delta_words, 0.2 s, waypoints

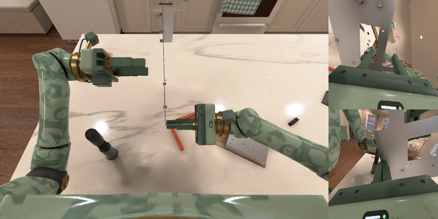R 18 385 191, -100 2 -1, -1 -48 88, 1. L -54 258 281, 100 0 0, 0 -87 -49, 52. Base. Head 0 58. Camera 601, 0 85 53, 100 0 0

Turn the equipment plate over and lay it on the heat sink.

R up 1 near 1 tipaway 1 close 1 L right 1 near 1 tipaway 0 B474475500
